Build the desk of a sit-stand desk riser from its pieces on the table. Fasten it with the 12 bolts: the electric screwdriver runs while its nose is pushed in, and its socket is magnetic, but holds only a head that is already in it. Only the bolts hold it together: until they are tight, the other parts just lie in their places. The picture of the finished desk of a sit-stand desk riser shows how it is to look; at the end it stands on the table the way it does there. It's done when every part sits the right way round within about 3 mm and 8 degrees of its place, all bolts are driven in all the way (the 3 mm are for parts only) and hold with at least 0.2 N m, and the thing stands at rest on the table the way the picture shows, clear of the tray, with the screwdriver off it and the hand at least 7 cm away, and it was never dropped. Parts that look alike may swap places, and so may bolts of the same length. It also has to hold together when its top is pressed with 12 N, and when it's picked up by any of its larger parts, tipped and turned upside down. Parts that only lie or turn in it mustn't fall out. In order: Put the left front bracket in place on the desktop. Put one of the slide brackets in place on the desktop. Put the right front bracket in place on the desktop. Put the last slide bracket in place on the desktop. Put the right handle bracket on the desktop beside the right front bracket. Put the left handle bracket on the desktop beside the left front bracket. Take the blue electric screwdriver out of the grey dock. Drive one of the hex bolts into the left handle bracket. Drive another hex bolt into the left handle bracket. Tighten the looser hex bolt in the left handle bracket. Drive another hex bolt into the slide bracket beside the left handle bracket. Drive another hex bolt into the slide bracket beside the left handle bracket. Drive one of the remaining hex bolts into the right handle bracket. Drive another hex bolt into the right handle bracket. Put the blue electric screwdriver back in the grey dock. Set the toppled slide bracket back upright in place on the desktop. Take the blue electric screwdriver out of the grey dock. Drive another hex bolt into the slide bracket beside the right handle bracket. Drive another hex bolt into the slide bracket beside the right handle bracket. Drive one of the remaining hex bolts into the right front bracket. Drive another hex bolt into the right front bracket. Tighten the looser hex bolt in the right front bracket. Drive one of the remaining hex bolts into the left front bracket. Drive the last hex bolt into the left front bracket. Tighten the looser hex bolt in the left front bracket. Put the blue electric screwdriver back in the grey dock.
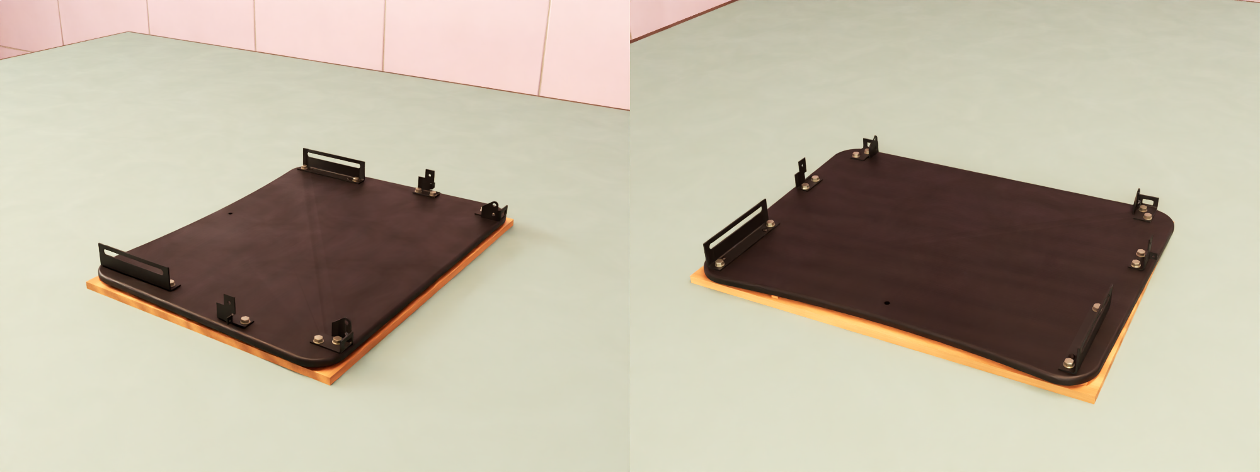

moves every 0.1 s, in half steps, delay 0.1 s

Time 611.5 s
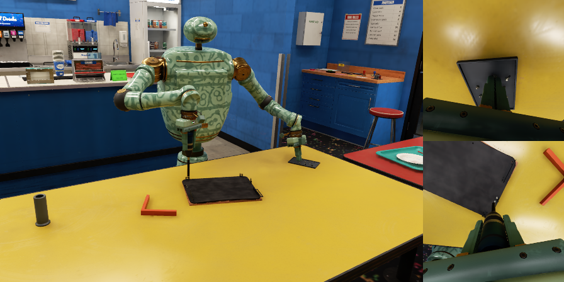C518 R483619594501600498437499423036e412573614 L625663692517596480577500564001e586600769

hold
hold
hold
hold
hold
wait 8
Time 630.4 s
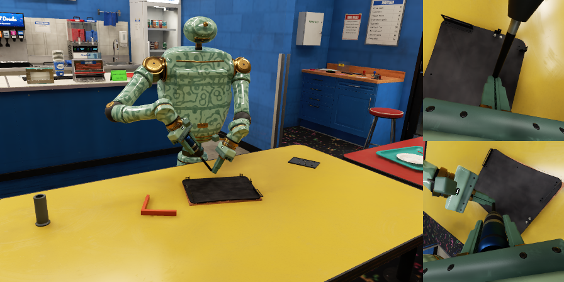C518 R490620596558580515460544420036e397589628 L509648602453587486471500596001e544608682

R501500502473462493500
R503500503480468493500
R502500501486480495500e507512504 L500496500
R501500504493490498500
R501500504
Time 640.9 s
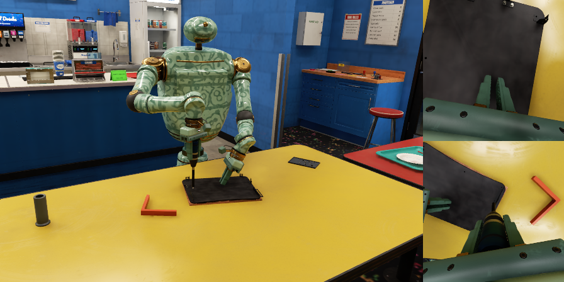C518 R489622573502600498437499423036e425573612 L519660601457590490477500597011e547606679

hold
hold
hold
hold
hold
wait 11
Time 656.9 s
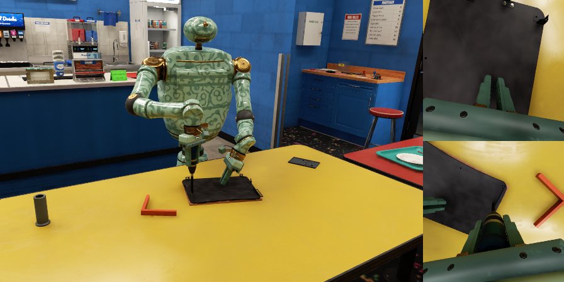C518 R488630575502600498437499423036e424578614 L519660601457590490477500597011e547605679

R500508500
R500508500
R498508501502500499500
R498508501
hold
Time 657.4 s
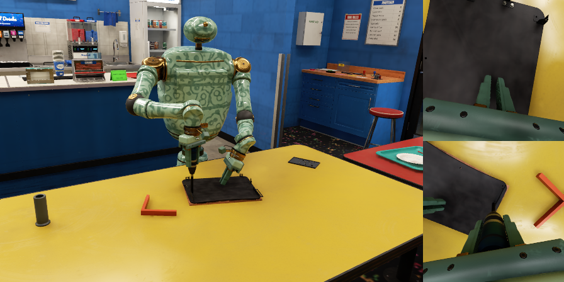C518 R488630575502600498437500423036e424578614 L519660601457590490477500597011e547605679

R501510502
hold
hold
hold
hold
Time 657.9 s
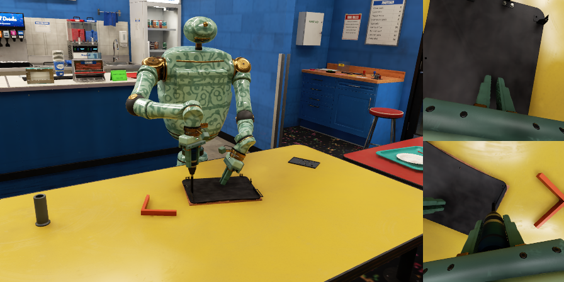C518 R488631575502600498437499423036e424578614 L519660601457590490477500597011e547605679

R498508501
hold
hold
hold
hold
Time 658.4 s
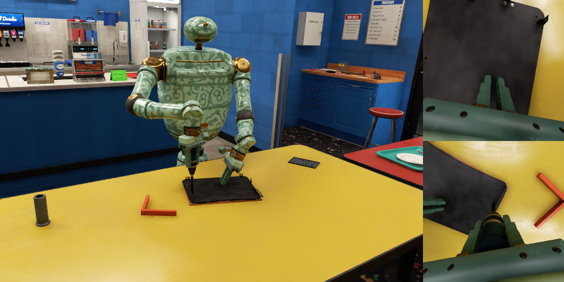C518 R488631575502600498437500422036e424578614 L519660601457590490477500597011e547605679

hold
hold
hold
hold
hold
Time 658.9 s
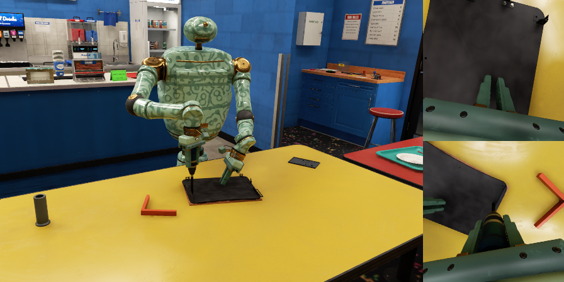C518 R488631575502600498437500423036e424578614 L519660601457590490477500597011e547605679

hold
hold
hold
hold
hold
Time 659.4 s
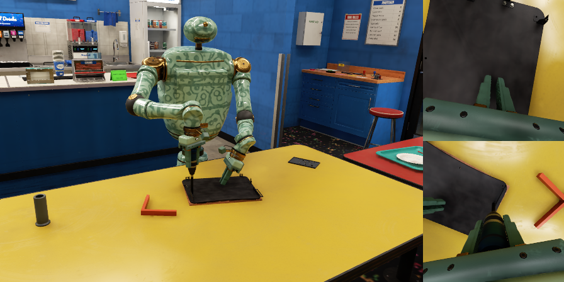C518 R488631575502600498437500423036e424578614 L519660601457590490477500597011e547605679

hold
hold
hold
hold
hold
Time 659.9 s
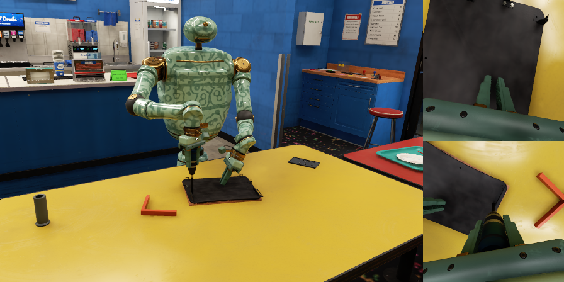C518 R488631575502600498437500422036e424578614 L519660601457590490477500597011e547605679

hold
hold
hold
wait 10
R501504502
R501500502
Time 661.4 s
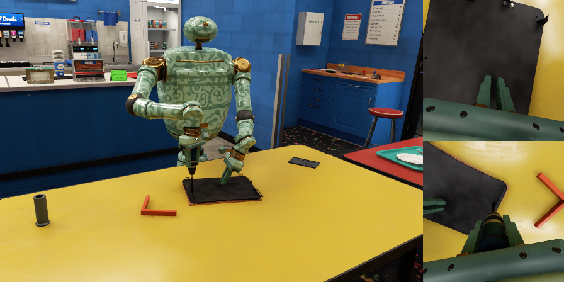C518 R488631575502600498437500423036e424578614 L519660601457590490477500597011e547605679

R501500502
hold
R498504501
R498506501
R499508502
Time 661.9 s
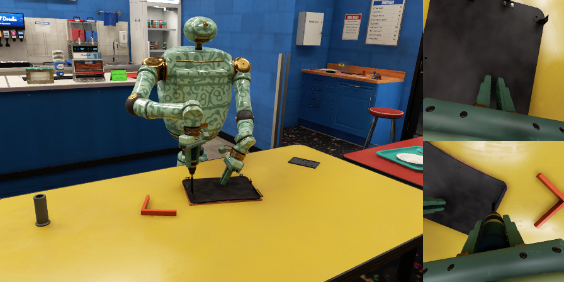C518 R488630575502600498437500422036e424578614 L519660601457590490477500597011e547605679

R501510502
hold
hold
hold
hold
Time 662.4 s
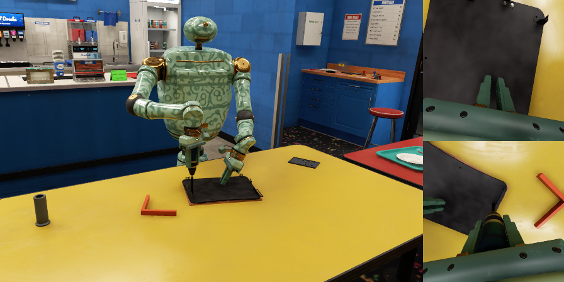C518 R488631575502600498437499422036e424578614 L519660601457590490477500597011e547605679

hold
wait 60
R501502502
R501488502
R501466502
R505434503
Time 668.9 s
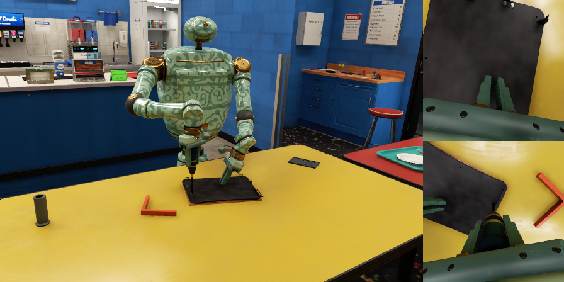C518 R488629575502600498437500423036e424578614 L519660601457590490477500597011e547605679

R507432502
R504462501
L501500502
L501494502
L505482505499502498500
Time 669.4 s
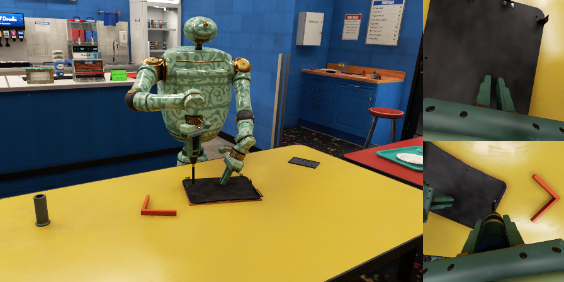C518 R489619575502600499437500423036e424572612 L519660601457590490477500597011e547605679

L516468512497504497500
L533466524495508495500
L558476538491512490500
L575488548488516487500
L583494554488520487500
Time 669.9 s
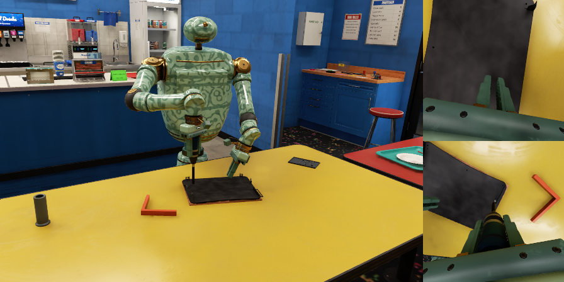C518 R489619575502600499437500423036e424572612 L529653607462592488484507599011e552610685

L586496558490520486500
L584496558490520484500
L586496558490520484503
L588496557491522484500
L588496557491522484495
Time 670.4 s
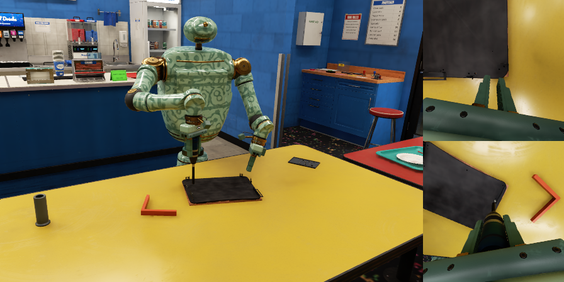C518 R489619575502600499437500423036e424572612 L552652622473595484505518598014e567615702

L588496559491520484500
L586496560493520483500
L586498558493520483500e540492564
L588500557493520483500
L590504557493522481500
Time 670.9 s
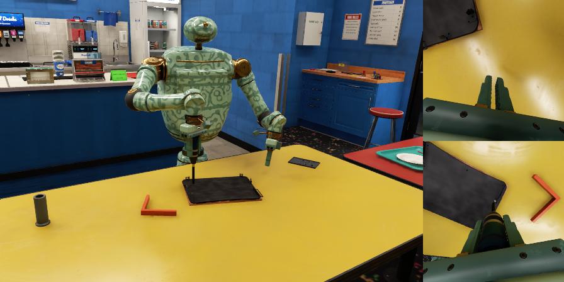C518 R489619575502600499437500423036e424572612 L575651638485597480527524593008e580614719

L590504557495522481500
L590500557495520483500e529482563
L588498557495520483500
L586498558495520483500
L585500556497520480500
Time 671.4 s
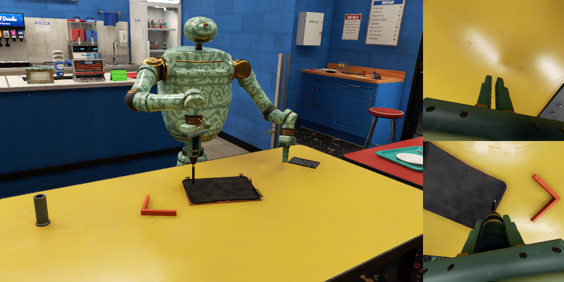C518 R489619575502600499437500423036e424572612 L599651654497597476549522584008e589609737

L583504554497520480500e512478553
L581510555497520482500
L583514554499518482500
L585518556499518480500
L586520558499520480500e498486538
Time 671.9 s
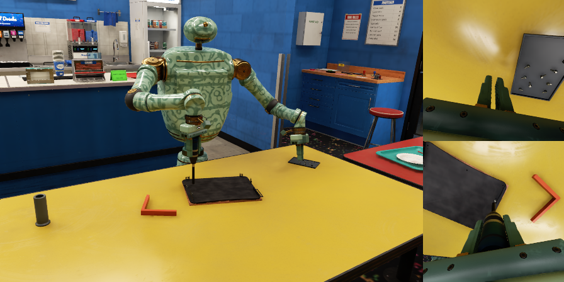C518 R489619575502600499437500423036e424572612 L622654669509596473567514573008e593602752

L583518556499520482500
L579516553501518481500
L566514544502514483500
L546508531501510487500
L526504518
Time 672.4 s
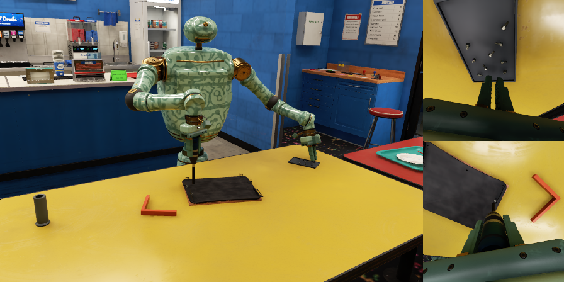C518 R489619575502600499437500423036e424572612 L643659683520594471579502561008e594598760

L510500508499502498500
hold
hold
L498500501
hold
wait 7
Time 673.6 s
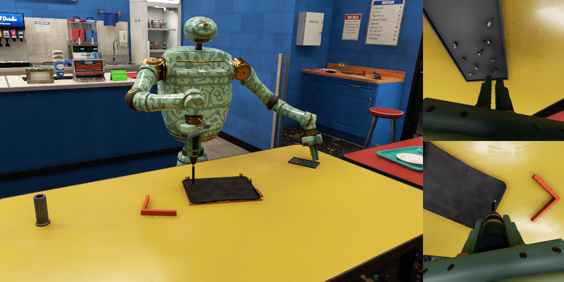C518 R489619575502600499437500423036e424572612 L645659684521593471580501559008e594598761

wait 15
L501506502500496500500
L502516501499490498500
L502518501499490498500
L501516502
hold
L499502502
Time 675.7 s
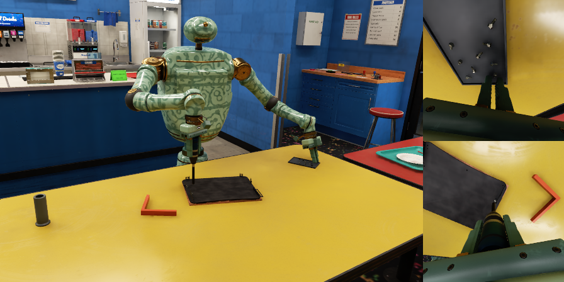C518 R489619575502600499437500423036e424572612 L645663684523593472577500564008e593600760

hold
L500500500
hold
hold
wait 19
L501500502500500500491
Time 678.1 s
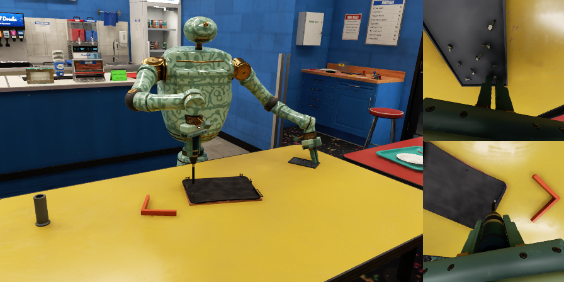C518 R489619575502600499437500423036e424572612 L645663684523593472577500564008e592600760

hold
hold
hold
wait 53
L500496500
L501490502
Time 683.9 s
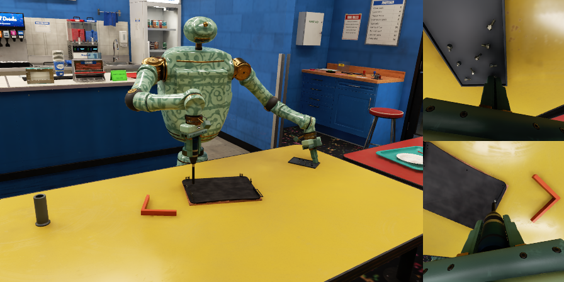C518 R489619575502600499437500423036e424572612 L645663684523593472577500564001e592600760

L498476501
L493460496501498502500
L477458483502494506500
L454466469501492510500
L435476457502490514500e503510479
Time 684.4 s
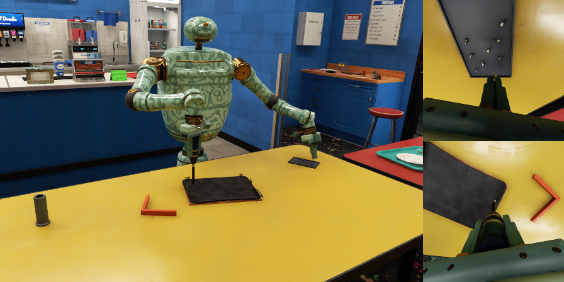C518 R489619575502600499437500423036e424572612 L642655682522594473575502566001e594597761

L419486451503486518500
R502494508499500498500 L411492447505484517500
R509488518498500492500 L408494444505484517500
R517484539499500482500 L410496441505484517500e491526444
R525478562499500471500 L411498445505484517500
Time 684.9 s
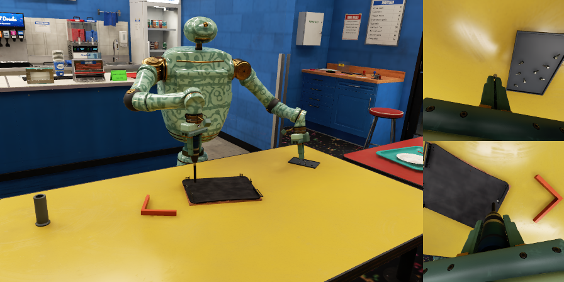C518 R490618578506600497437502423036e422572612 L619652667511597479564510576001e595601752

R528476575499500465500 L411498445505484517500
R532476580500500463500 L408498444505484517500
R534480580500500463500 L410498443507484517500e477528432
R534482582498500461500 L410496441507482517500
R534488574499500465500 L410494441507482517500
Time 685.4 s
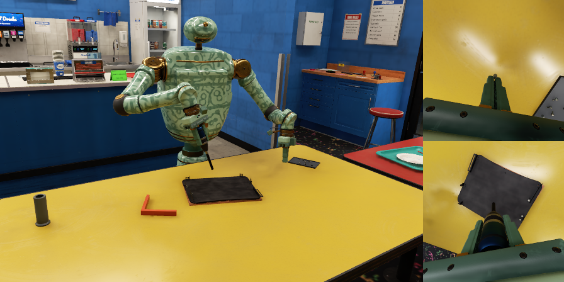C518 R499612599539592496441522423036e410579617 L595652651498599485549514586001e590608735

R533496560499500471500e485544531 L412496443507484517500
R525502541499498480500 L412498443509484516500
R517506518 L411494445508484514500e462510427
R508506506501500498500 L409492446508482514500
L409492446510482514500
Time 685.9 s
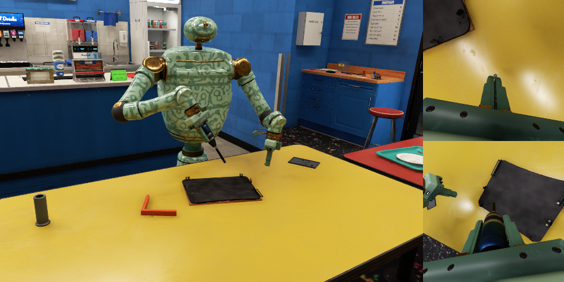C518 R506612610555583495446531422036e406588624 L570651635485599491532513594001e582612714

R501496502 L411492445510484514500
R501496502499500498500 L413490445510484514500e449494433
L415490444510484514500
R498498501 L415490446510484514500
L415488446509484512500
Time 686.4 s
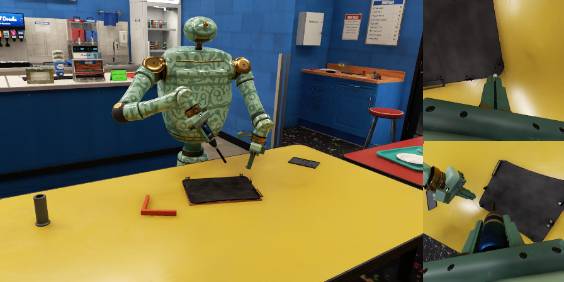C518 R506612610556583495446532422036e406589624 L546649619473596499516505599001e569610694

L418488450509484512500
L433490460506488509500
L456492475503492505500
L478494487501494504500
L493498496501498502500
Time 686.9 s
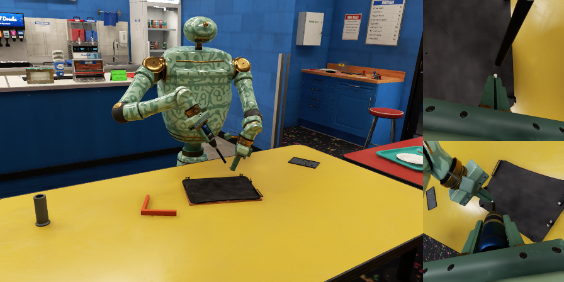C518 R506612610556583495446532422036e406589624 L529647609465594503504499600001e558604680

hold
hold
L501500502
hold
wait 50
R504502499506510500500
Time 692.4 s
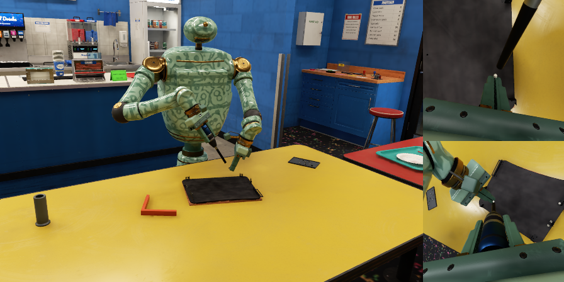C518 R506612610556583495446532422036e406589624 L529647608465594503504499600001e557604680

R512510497516522500500
R516514498523530500500
R514516498523532500500
R508510500515522500500
L501496502
